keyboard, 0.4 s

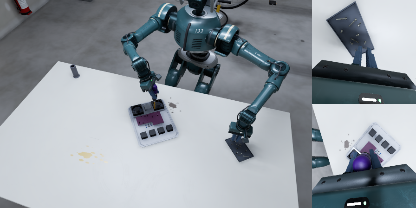R -1 907 788, 39 91 -13, -30 0 -95, 32. L 446 1075 604, 0 100 0, -96 0 30, 13. Base. Camera 1136, 0 78 62, 100 0 0

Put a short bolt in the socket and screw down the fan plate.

R> x32 L> a1 f26 w1
